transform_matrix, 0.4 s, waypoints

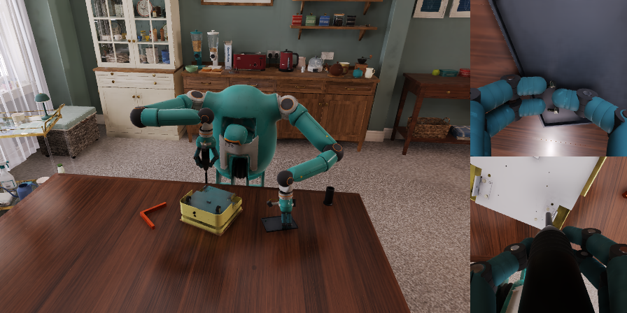R 308 -135 234, -1 -3 -100, 8 -100 3, 21, tips 0 -19 146, 12 21 146, -12 17 147. L 433 244 5, 12 10 -99, -99 3 -12, 5, tips 0 12 129, 12 -10 130, -12 -10 131. Base. Camera 1551 108 922, -89 -8 -46, -9 100 1
right matrix: 0.997 0.083 -0.005 0.308 0.083 -0.996 -0.027 -0.135 -0.008 0.027 -1.000 0.234; gripper: 0.021; thumb: 0.000 -0.019 0.146; index: 0.012 0.021 0.146; middle: -0.012 0.017 0.147
left matrix: -0.022 -0.992 0.123 0.433 -0.995 0.035 0.097 0.244 -0.101 -0.120 -0.988 0.005; gripper: 0.005; thumb: 0.000 0.012 0.129; index: 0.012 -0.010 0.130; middle: -0.012 -0.010 0.131
base: 0.000 0.000 0.000

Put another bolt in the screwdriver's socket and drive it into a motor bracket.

right matrix: 0.997 0.083 -0.005 0.307 0.083 -0.996 -0.027 -0.135 -0.007 0.027 -1.000 0.235; gripper: 0.006; thumb: 0.000 0.011 0.129; index: 0.012 -0.007 0.133; middle: -0.012 -0.004 0.137
left matrix: -0.022 -0.992 0.123 0.433 -0.995 0.034 0.097 0.244 -0.101 -0.120 -0.988 0.003; gripper: 0.000; thumb: 0.000 0.008 0.129; index: 0.012 -0.006 0.130; middle: -0.012 -0.006 0.131
